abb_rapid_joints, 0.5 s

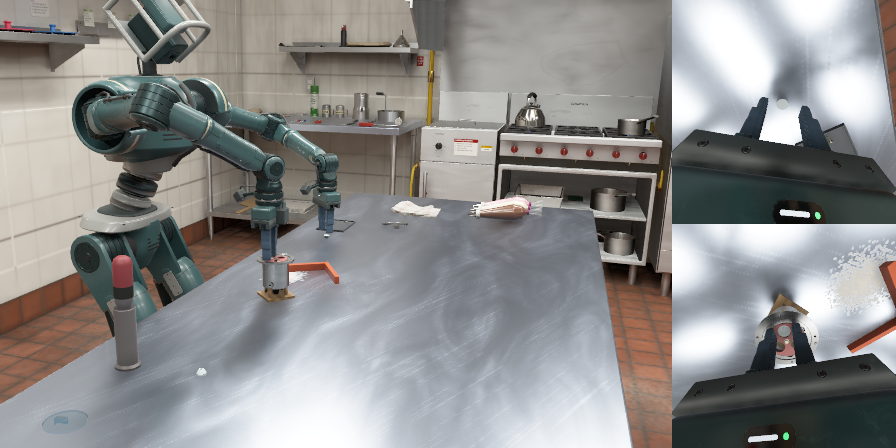R joints 103 36 -126 99 -83 61 55, 462 -186 106, 0 0 -100, -5 100 0, 23. L joints 50 69 -72 101 -108 73 -103, 406 376 35, 0 -1 -100, -71 70 0, 44. Torso joints 397. Base. Camera 1100 -1589 553, -31 92 -24, 95 32 1
T_ROB_R: MoveAbsJ [102.7,36.2,-125.7,99.2,-83.1,60.8,55.3], vmax, fine, tool0;
T_ROB_R: g_MoveTo 22.8;
T_ROB_L: MoveAbsJ [50.2,69.2,-72.3,101.1,-107.6,73.3,-102.6], vmax, fine, tool0;
T_ROB_L: g_MoveTo 43.9;
Set_torso [397.1];
Set_base [0.0,0.0,0.0];

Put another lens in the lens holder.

T_ROB_R: MoveAbsJ [107.6,39.5,-124.1,103.2,-80.8,65.1,54.6], vmax, fine, tool0;
